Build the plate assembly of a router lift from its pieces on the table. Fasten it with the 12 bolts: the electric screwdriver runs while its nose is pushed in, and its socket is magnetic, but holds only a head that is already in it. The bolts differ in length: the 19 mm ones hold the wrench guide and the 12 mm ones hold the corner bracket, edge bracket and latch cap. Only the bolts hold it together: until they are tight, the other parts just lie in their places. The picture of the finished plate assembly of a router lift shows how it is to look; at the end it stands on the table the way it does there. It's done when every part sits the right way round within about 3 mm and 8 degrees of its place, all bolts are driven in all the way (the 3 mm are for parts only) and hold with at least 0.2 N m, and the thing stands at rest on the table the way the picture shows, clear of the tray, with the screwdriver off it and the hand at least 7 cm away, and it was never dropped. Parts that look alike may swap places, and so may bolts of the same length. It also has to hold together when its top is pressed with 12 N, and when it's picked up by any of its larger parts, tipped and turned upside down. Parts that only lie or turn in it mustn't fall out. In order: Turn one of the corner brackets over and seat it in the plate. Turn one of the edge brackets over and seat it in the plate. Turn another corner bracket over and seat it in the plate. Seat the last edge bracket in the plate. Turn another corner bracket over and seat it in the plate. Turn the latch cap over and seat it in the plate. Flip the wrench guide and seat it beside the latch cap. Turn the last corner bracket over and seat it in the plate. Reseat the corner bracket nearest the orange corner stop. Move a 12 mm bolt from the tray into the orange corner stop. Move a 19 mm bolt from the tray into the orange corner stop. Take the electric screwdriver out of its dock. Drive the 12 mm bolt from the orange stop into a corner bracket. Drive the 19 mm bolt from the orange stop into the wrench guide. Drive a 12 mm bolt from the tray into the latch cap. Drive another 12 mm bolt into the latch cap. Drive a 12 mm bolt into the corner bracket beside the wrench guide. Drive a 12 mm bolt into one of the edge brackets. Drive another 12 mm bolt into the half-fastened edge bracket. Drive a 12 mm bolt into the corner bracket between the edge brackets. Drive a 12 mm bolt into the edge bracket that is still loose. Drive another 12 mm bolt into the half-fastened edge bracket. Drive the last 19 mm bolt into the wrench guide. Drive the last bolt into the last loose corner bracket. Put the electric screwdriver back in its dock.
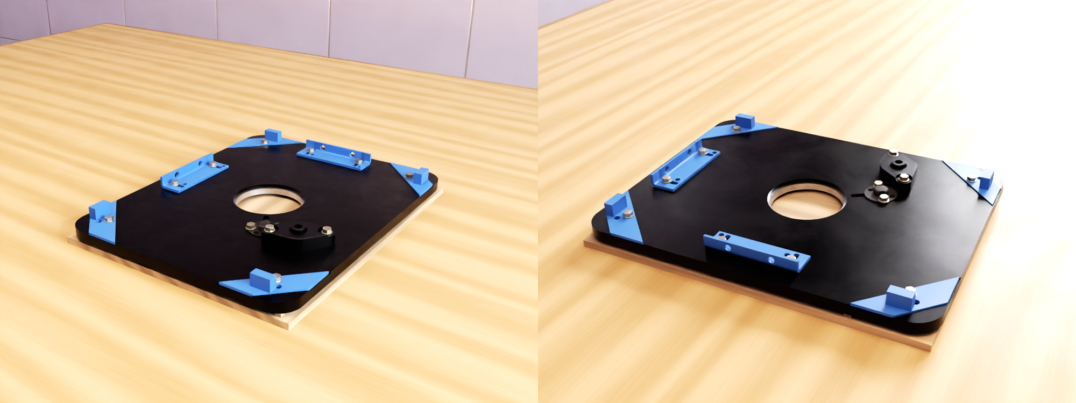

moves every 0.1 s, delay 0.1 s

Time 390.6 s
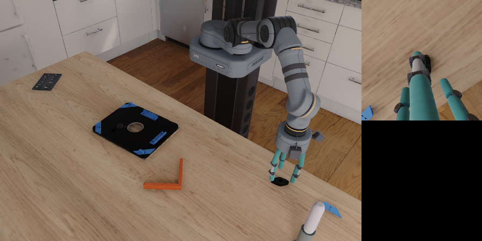C540 R588713431500600500421500562054e576607478

R502510501
R502513501
R501513501500501500500
R500511500
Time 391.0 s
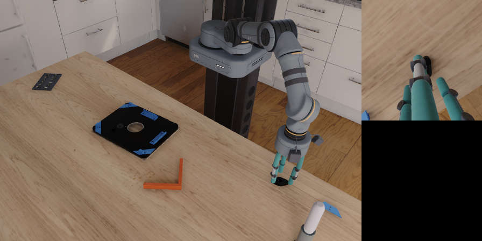C540 R589718431500600500422500562050e577610477

R499509500
R499506500
hold
R500501500
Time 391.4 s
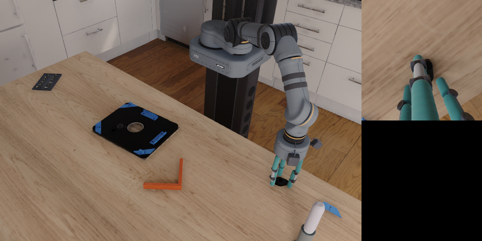C540 R589721431500600500422500563050e577612477

hold
R500500500500500500481
hold
hold
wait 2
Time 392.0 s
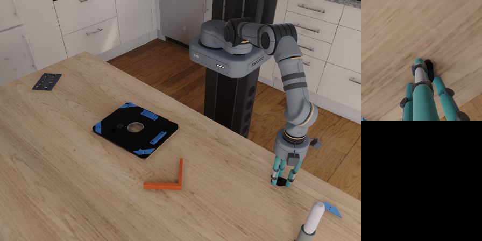C540 R589721431500600500422500563038e577612477

hold
hold
R501500500500500500490
R501499500
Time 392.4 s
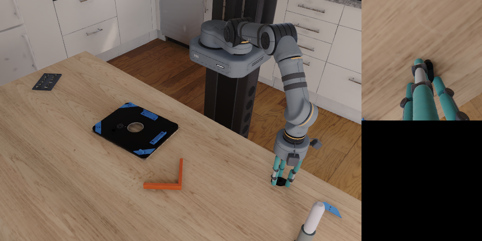C540 R589721431500600500422500563037e577612477

R500496500
R500491500
R500482500
R500478500
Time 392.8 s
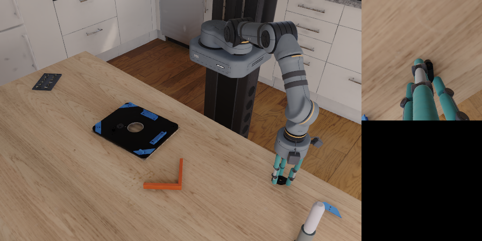C540 R589717431500600500422500563037e577609478

R500480500
R500486500
hold
hold
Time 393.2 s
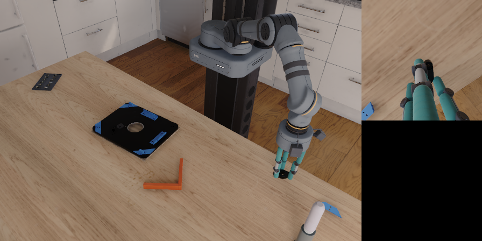C540 R589711431500600500422500563037e576605479

hold
hold
hold
hold
hold
hold
hold
R500499500
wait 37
R499500501
R494500503500501500500
R488499505500503500500
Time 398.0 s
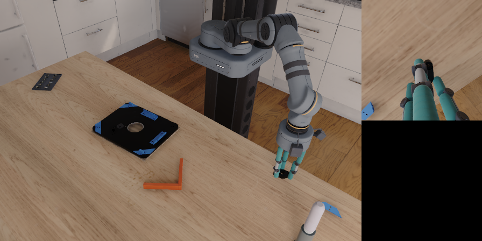C540 R589711431500600500422500563037e576605479

R478498509500506500500
R468499513501509500500
R460498516501511500500
R454498518501513500500
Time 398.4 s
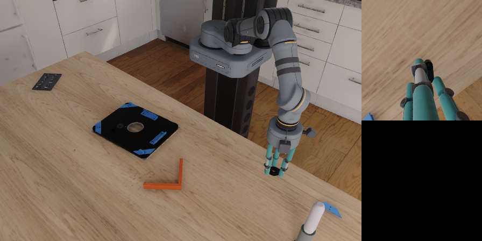C540 R578711436500600500429500570037e569598481

R451498519501513501500e475485509
R451498518501513501500
R453498518501513501500
R452498518500514501500
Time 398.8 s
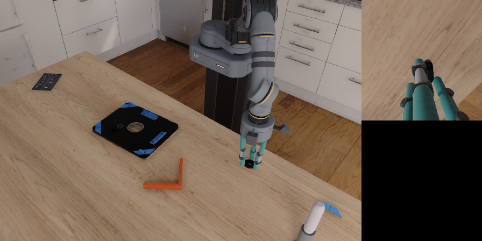C540 R560710443501600500442500581037e560594484

R451499520500514500500
R452499521501513500500
R451500520501513501500
R452500519501513501500
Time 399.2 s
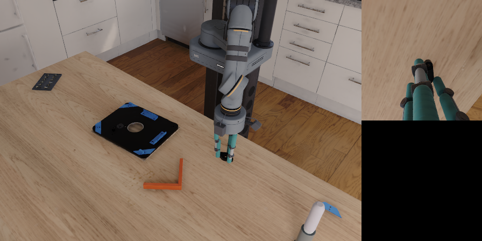C540 R539709451501600500460500592037e546589487

R452499520500513500500
R452499520500513500500
R451498520500513501500
R451498519501513501500
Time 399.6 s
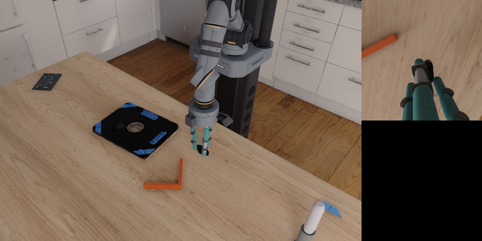C540 R516709461501600500481500598037e529587492

R451500519501513500500
R450501520500513500500
R451500519500513500500e469503513
R452498520500513501500
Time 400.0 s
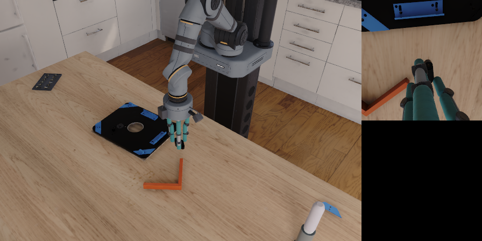C540 R495709470501600500501500600037e514587497

R453498520500513501500
R453498519500513501500
R452499520501514500500
R452500520500513500500
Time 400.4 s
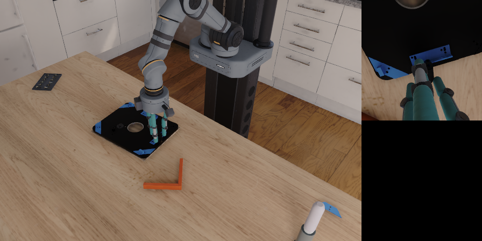C540 R474708478500600500520500598037e500589503

R452500519500513501500
R452499518500513501500
R453499519500513501500
R454499519500513501500
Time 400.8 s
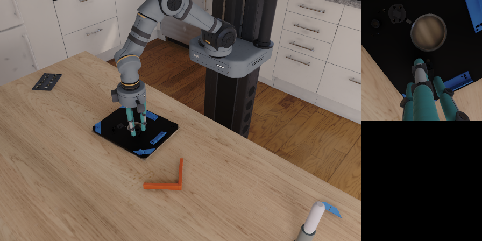C540 R456708486500600501537499593037e490591507

R457500518500512500500
R462501516500510500500
R471504512499508501500
R480505507499506501500
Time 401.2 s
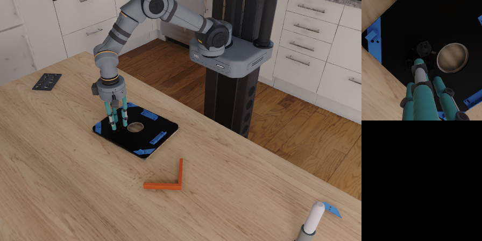C540 R438709494501600501553499585037e477596512

R490504503500503501500
R496503501
hold
hold
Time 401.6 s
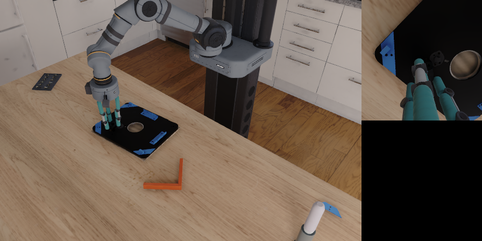C540 R432711496500600500558499582037e473599514

hold
hold
R500500500
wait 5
R500501500
R500503500500500501500
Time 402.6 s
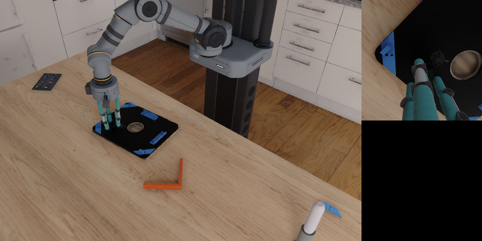C540 R432711496500600500557500582037e473599514

R500504500
R501504500500500501500
R501503501
R500502500
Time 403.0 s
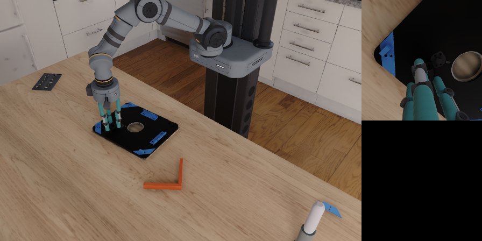C540 R432713496499600500557501582037e473599513

R500503501
R500503501
R500503501
R500503501
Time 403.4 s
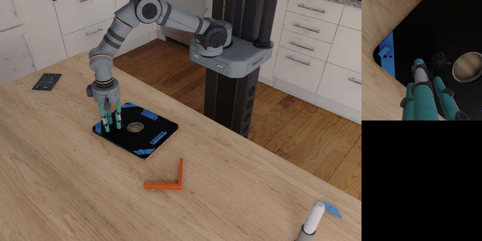C540 R432714496499600500558501582037e473600513

R500503501
R500499500
R500498501
hold
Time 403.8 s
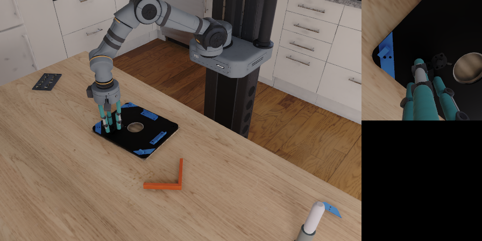C540 R432714496499600500557500582037e473600513

hold
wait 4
R500501501
R500504501
R500505501
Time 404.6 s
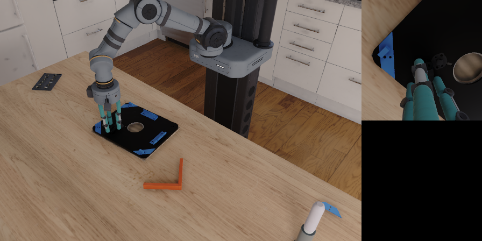C540 R432715496499600500557501582037e472601513

R500505501500499500500
R500503501500497500500
R500502501500495500500
R500502501501496500500
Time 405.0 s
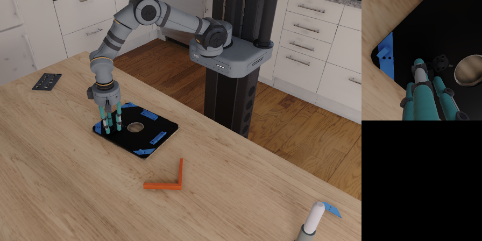C540 R432716496499600500555501584037e472601513

R500502501501498500500
R500503501501504500500
R500503501500508500500
R500503501500507500500
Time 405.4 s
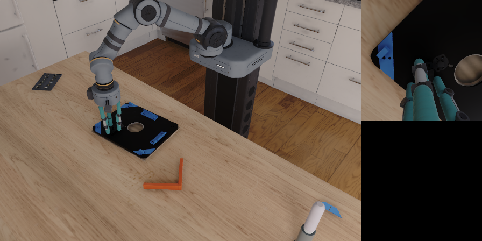C540 R432716496499600500558501581037e472602513

hold
R500503501501500500500
R499503501500498501500
R499504501500498501500
